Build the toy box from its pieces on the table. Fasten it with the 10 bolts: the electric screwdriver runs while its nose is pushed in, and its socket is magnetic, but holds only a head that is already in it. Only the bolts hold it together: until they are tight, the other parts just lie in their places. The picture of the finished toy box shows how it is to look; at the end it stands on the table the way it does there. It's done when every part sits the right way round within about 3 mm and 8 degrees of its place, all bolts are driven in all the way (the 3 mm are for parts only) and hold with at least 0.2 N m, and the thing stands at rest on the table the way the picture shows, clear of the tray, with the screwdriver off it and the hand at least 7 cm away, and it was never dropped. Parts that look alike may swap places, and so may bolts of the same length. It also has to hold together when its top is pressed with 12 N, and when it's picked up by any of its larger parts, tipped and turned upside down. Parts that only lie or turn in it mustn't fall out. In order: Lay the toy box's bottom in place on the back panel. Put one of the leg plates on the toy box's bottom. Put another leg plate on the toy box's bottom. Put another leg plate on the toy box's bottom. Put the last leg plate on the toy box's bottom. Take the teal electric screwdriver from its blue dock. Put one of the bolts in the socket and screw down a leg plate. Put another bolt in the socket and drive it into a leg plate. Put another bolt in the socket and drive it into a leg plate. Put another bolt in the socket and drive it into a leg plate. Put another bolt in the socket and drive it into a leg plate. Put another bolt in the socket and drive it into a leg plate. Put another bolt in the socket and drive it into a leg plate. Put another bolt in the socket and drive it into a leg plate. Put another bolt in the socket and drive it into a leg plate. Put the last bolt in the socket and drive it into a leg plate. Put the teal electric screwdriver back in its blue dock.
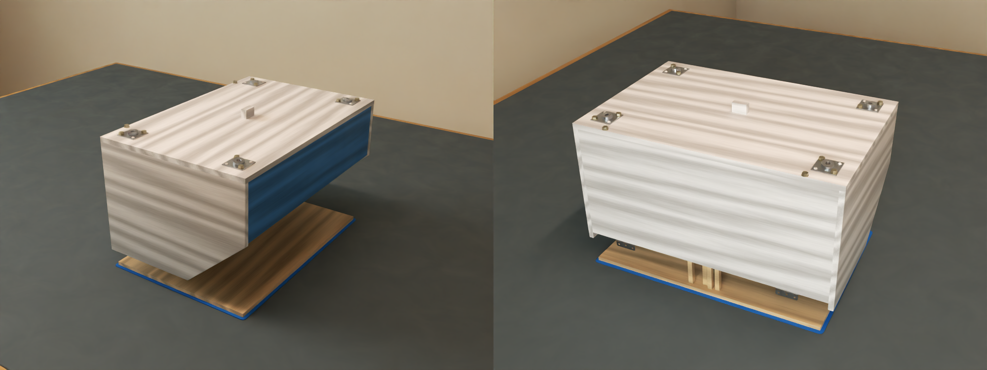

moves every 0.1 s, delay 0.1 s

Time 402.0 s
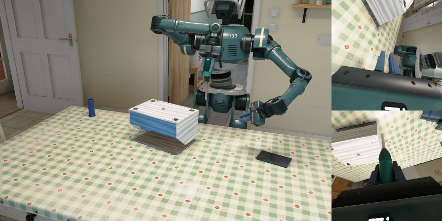C520 R547581621478590463586500449034e487529669 L595638598444558559497428569012e675589622

R461502520501495500500 L521517489508474467500
R460501520501494500500 L520516488506472468500
R460501519500494500500 L520516489505470469500
R460500519500495500500e470510546 L521517489504469470500
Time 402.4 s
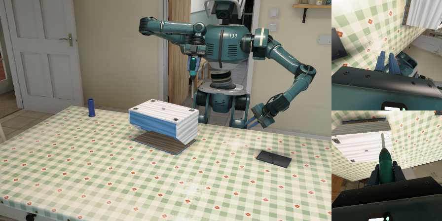C520 R530582629482590461590499456034e471534685 L604646593456577546439437548012e679584622

R460500519500495501500 L522517489502467472500
R460500519500495501500 L522516490500465474500
R460500518500494500500 L522516490499464476500
R460500518500494500500 L522516489497464478500
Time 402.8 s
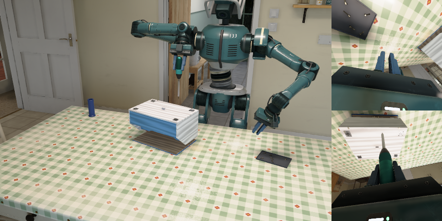C520 R513582637485590460593500464034e460541707 L614654588471591530405468506012e682581622

R461501519500495500500 L522516489496463479500
R462500519500495500500 L521516490495463481500
R465501518500495500500 L518517491493466485500
R468504516500496500500 L516517492493471488500e500499500
